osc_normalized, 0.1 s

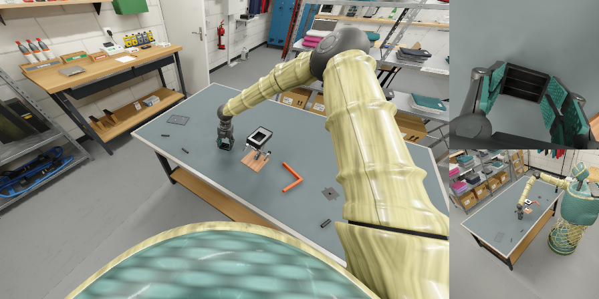R 779 36 27, 0 0 -100, -29 -96 0, 63. Base. Head 3 48. Camera 129 4 695, 67 4 -74, 6 -100 0

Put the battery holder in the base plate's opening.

[0.000, 0.000, 0.050, 0.002, -0.014, -0.014, 0.01, 0.000, 0.000, 0.000, 0.000, 0.000]
